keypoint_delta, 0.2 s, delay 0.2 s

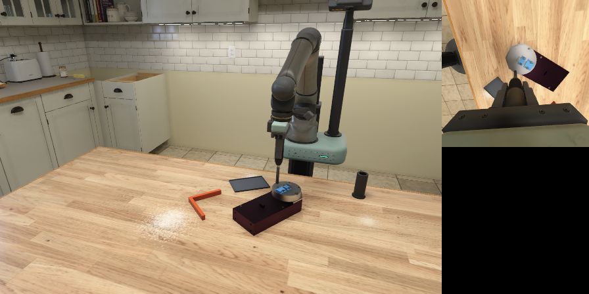R 197 412 931, 0 100 0, -34 0 -94, 30. Base. Camera 608, -1 38 92, 100 2 0

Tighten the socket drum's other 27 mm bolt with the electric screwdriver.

R500505499490499474510499530 B500500500
